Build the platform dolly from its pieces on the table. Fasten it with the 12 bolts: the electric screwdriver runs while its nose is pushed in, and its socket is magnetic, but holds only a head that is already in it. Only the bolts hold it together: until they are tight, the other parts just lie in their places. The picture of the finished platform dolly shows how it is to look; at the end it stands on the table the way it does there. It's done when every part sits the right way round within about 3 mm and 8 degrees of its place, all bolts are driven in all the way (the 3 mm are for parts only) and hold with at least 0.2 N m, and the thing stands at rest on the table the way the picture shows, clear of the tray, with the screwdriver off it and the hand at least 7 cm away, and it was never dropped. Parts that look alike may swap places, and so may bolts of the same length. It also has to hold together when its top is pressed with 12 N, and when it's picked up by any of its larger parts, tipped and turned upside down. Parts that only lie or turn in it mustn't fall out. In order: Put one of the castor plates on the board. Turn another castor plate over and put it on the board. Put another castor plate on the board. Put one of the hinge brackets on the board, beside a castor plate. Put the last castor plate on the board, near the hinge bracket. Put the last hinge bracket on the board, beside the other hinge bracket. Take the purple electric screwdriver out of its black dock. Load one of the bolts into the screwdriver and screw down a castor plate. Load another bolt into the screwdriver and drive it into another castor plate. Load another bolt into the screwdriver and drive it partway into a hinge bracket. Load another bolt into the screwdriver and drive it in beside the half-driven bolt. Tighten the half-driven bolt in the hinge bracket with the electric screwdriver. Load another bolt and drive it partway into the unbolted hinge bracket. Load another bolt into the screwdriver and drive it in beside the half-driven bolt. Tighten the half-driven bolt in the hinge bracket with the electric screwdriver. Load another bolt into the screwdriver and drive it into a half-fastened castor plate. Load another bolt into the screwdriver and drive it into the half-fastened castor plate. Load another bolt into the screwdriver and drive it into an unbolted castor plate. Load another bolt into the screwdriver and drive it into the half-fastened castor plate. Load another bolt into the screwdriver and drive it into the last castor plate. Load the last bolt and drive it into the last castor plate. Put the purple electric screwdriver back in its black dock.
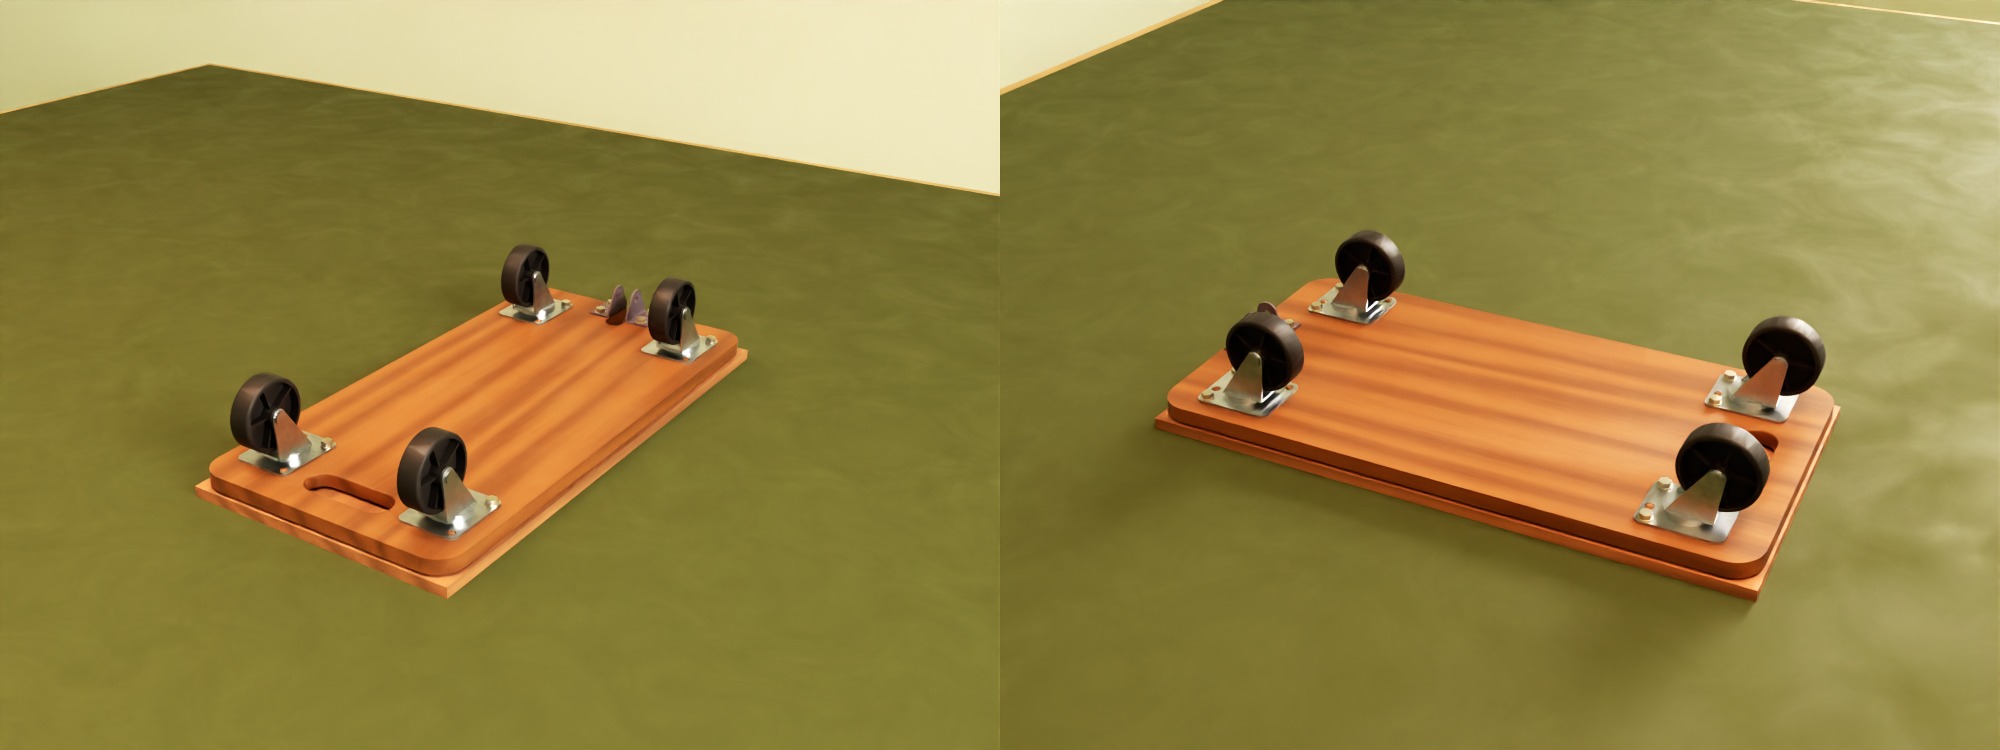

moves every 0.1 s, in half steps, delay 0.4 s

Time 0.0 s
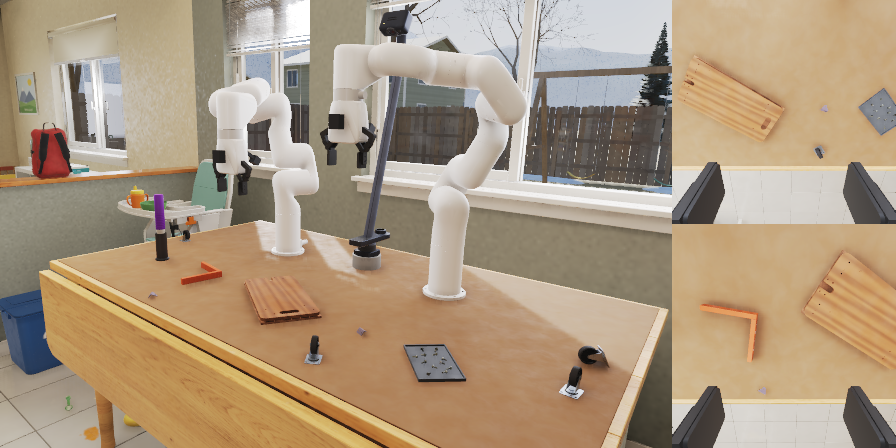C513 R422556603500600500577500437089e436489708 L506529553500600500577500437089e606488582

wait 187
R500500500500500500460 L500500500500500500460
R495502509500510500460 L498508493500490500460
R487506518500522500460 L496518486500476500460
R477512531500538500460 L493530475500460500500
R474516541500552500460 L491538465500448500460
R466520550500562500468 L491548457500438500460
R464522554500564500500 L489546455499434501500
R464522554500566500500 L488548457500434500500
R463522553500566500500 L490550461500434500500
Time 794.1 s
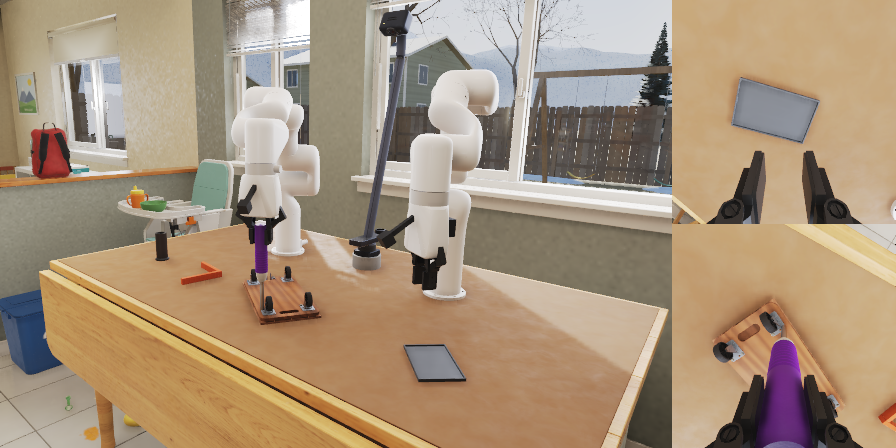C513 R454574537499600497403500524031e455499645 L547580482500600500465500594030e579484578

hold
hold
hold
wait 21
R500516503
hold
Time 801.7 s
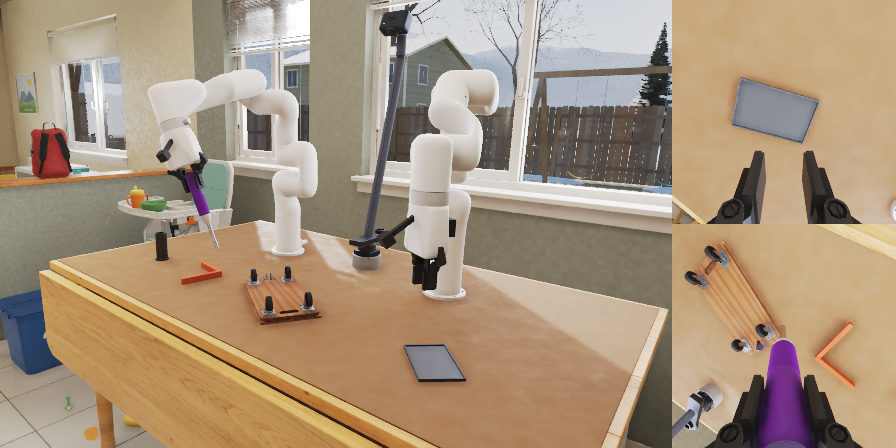C513 R395549589530595490408532524031e445485678 L547580482500600500465500594030e579484578

R439488579502500510500
R439488579505500510500
R439488579503500511500
R439488579503500511500
R442486579502500510500
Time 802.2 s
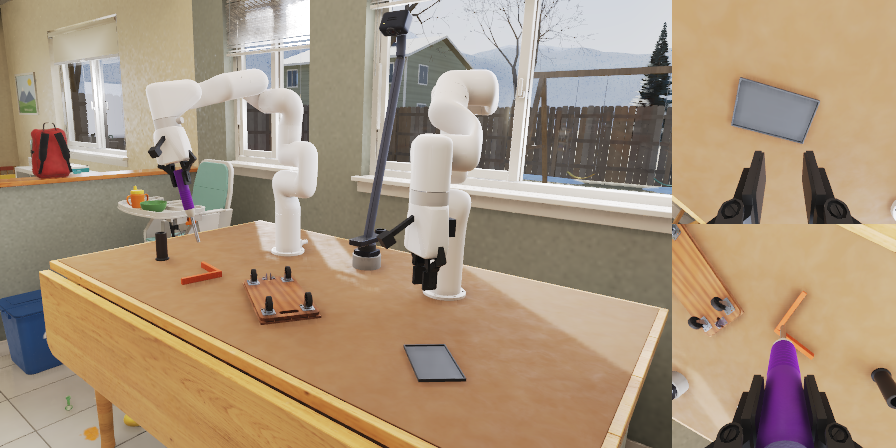C513 R379548611520598492405522524031e448484686 L547580482500600500465500594030e579484578

R442488579502500510500
R439486579503500511500
R442486579503500511500
R440486584503500511500
R446492575502500510500
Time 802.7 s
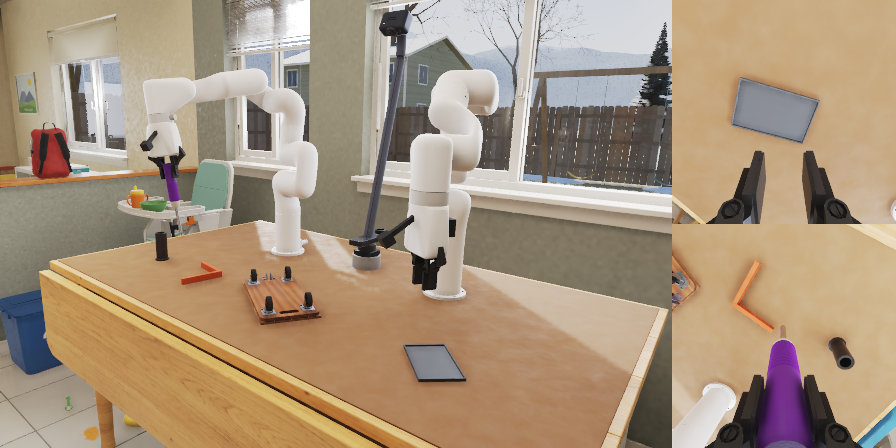C513 R363545633511599495404512524031e449484689 L547580482500600500465500594030e579484578

R453504560502500507500
R469516534502500504500
R487524515
R499520501
R500508500
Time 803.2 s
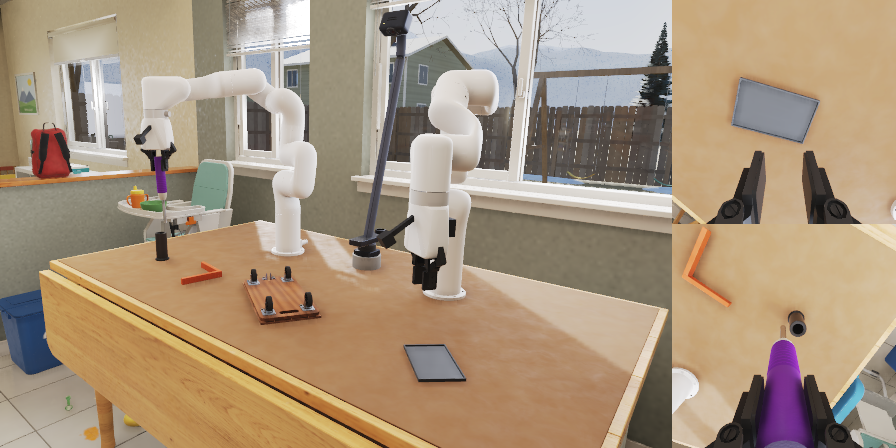C513 R347543655501600497403502524031e447484690 L547580482500600500465500594030e579484578

R499496499500500503500
hold
R501498499
hold
hold
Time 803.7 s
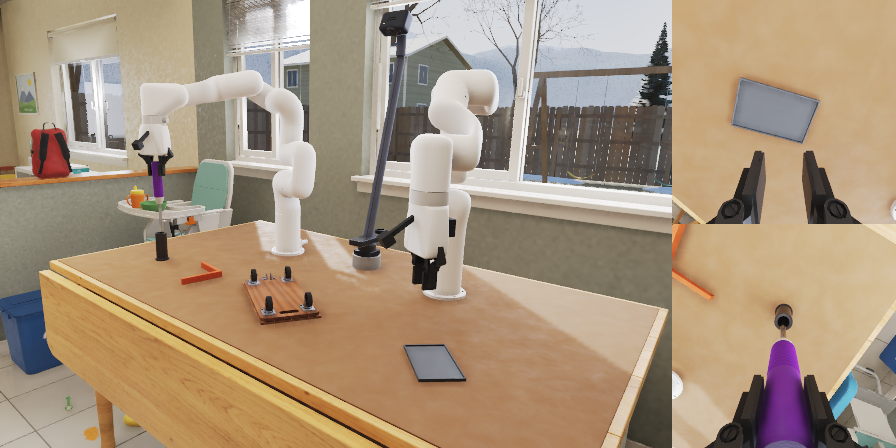C513 R344547658500600498403500525031e447484690 L547580482500600500465500594030e579484578

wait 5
R500508497
R501520496
R501536496
R498546496
R500554500
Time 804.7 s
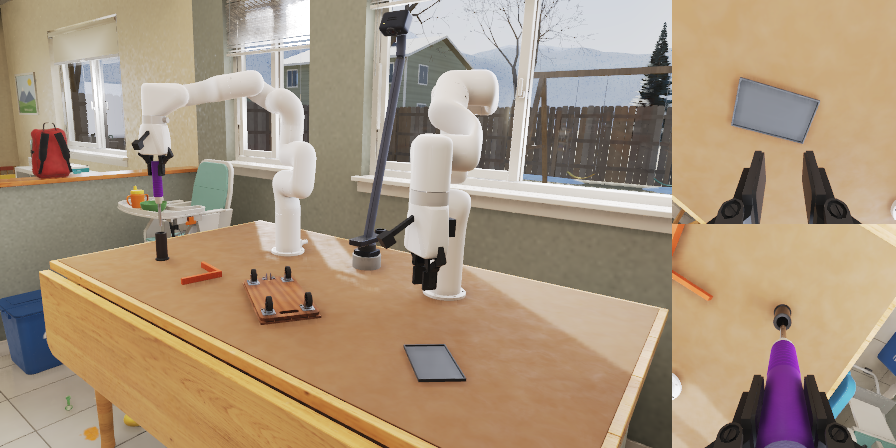C513 R344547658499600498403499525031e447484690 L547580482500600500465500594030e579484578

R501558501
R503558503
R503560503
R501550501
R501536501
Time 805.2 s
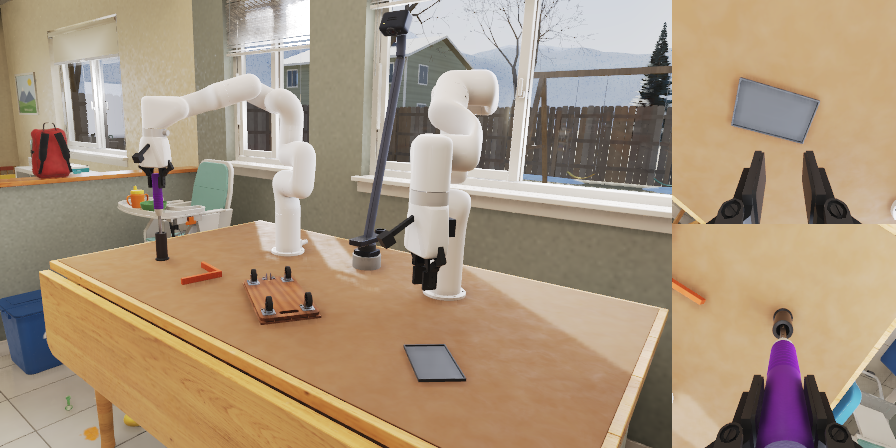C513 R344561657499600498403500525031e446484689 L547580482500600500465500594030e579484578

R500522500
R500518500
R501512499
R500508497
R499504499
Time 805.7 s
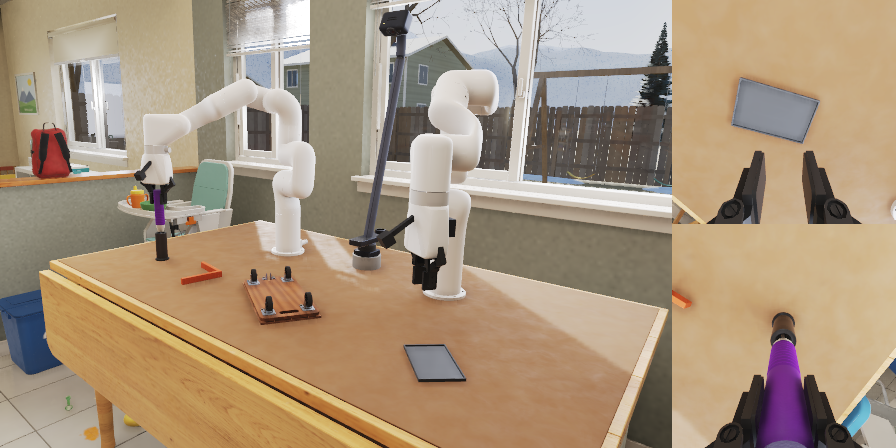C513 R345573657499600498403500525031e445485688 L547580482500600500465500594030e579484578

R500504500
hold
R500500500
hold
hold
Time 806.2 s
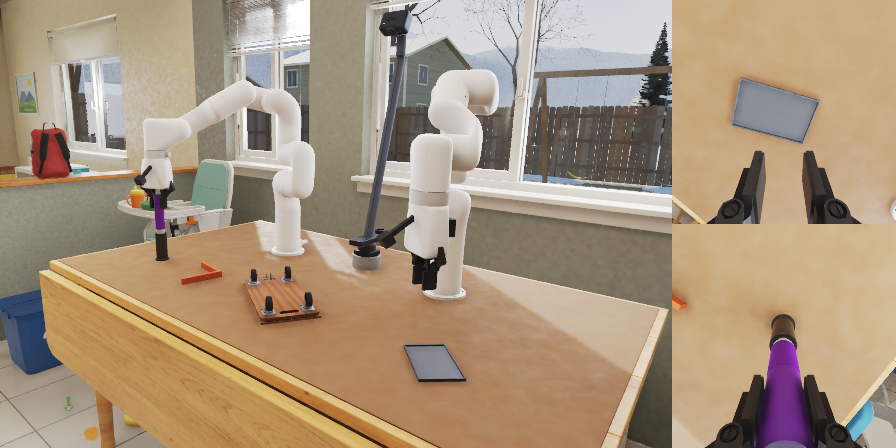C513 R345576657499600498403500525031e444485688 L547580482500600500465500594030e579484578

hold
R500502500500500500521
hold
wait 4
R500490500
R499474501
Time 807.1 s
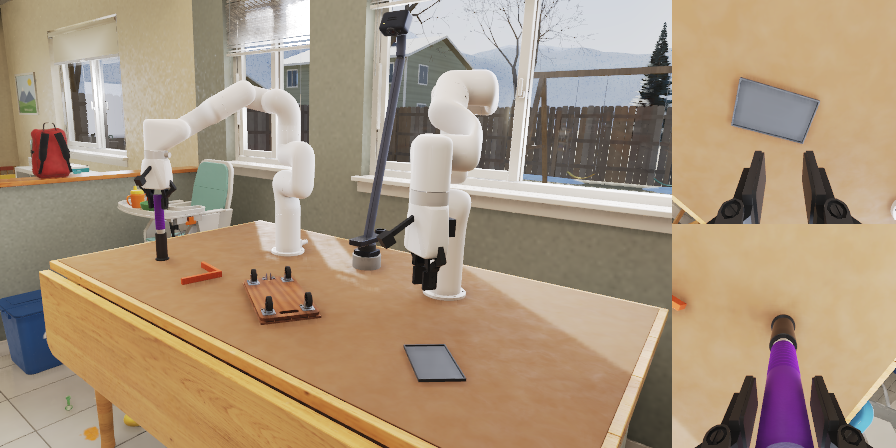C513 R345576657499600498403500525052e444485687 L547580482500600500465500594030e579484578

R497456500
R500442500
R501434499
R500434497
R501446499
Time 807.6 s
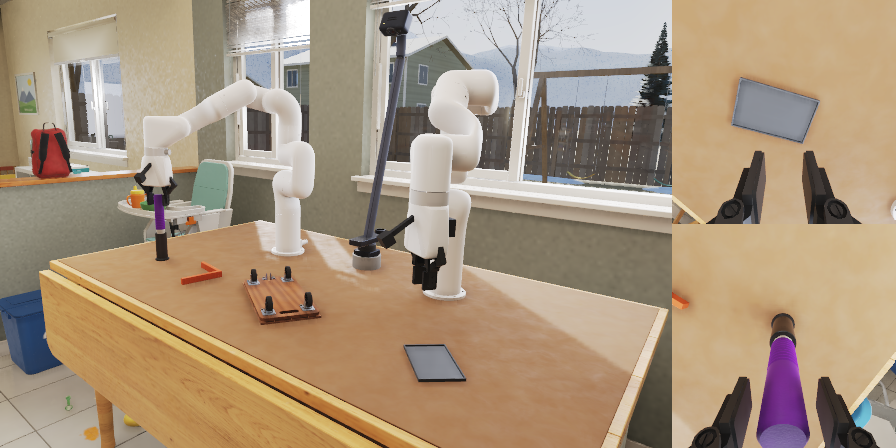C513 R344571657499600498403499525052e445485688 L547580482500600500465500594030e579484578

R500456500
R500472500
R500488500
hold
hold
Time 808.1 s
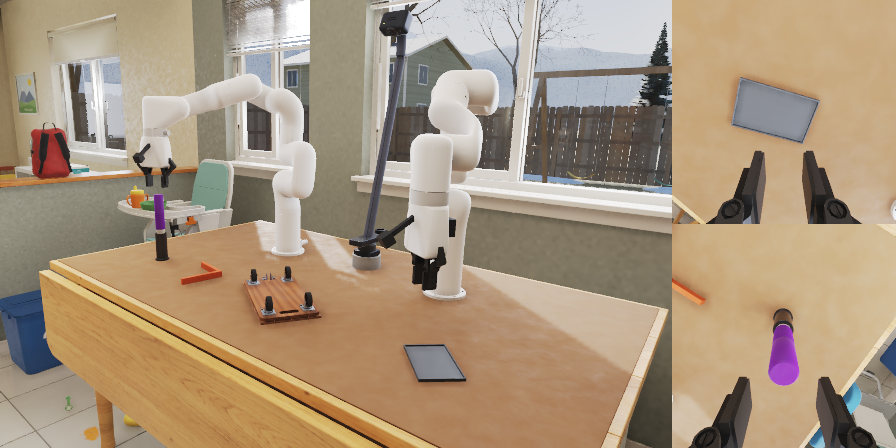C513 R345555657499600498403499525052e447484690 L547580482500600500465500594030e579484578

hold
hold
hold
hold
hold
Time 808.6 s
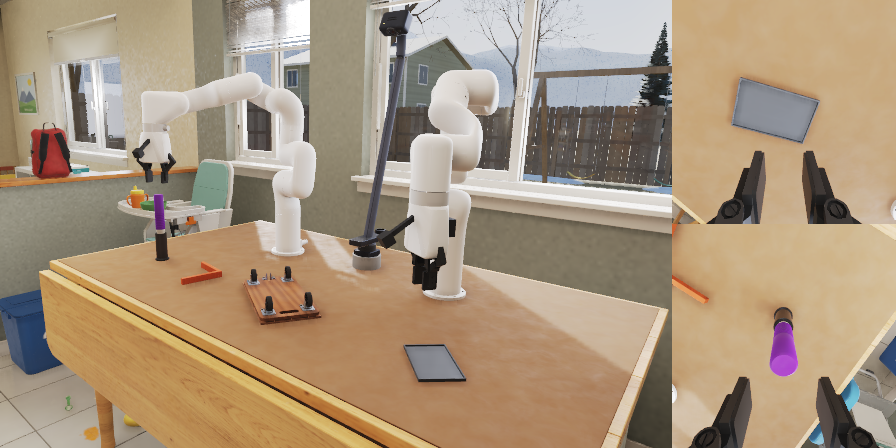C513 R345554657499600498403500525052e447484690 L547580482500600500465500594030e579484578

hold
hold
hold
hold
hold
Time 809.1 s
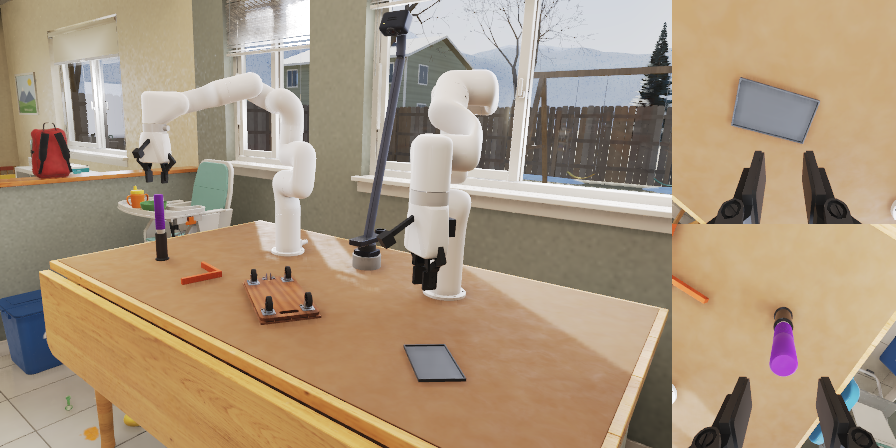C513 R345554657499600498403500525052e447484690 L547580482500600500465500594030e579484578

done
